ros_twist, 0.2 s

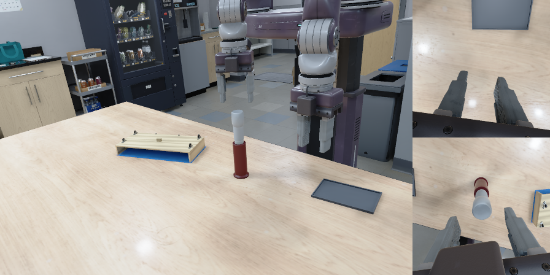R 402 17 247, 2 1 -100, 51 -86 1, 66. L 432 271 187, -1 0 -100, 0 100 0, 40. Base. Camera 1008 595 487, -59 -71 -39, -74 67 -10

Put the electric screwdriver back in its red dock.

right_twist: {linear: {x: 0.002, y: 0.003, z: 0.023}, angular: {x: 0.00, y: 0.00, z: 0.00}}
right_gripper: {position: 0.066}
left_twist: {linear: {x: 0.000, y: 0.000, z: 0.000}, angular: {x: 0.00, y: 0.00, z: 0.00}}
left_gripper: {position: 0.040}
cmd_vel: {linear: {x: 0.000, y: 0.000}, angular: {z: 0.00}}
